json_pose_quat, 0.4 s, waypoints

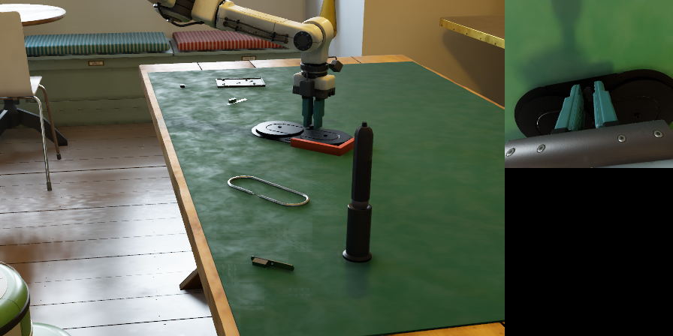R 835 198 23, 0 0 -100, 72 -70 0, 18. Base. Camera 320 -1609 578, 18 92 -34, 98 -19 0
{"arm": {"position": [0.835, 0.198, 0.023], "rotation": [0.000, -0.922, -0.388, 0.000], "gripper": 0.018}, "base": [0.000, 0.000, 0.000]}

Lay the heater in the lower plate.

{"arm": {"position": [0.834, 0.197, 0.087], "rotation": [0.001, -0.921, -0.388, -0.001]}}
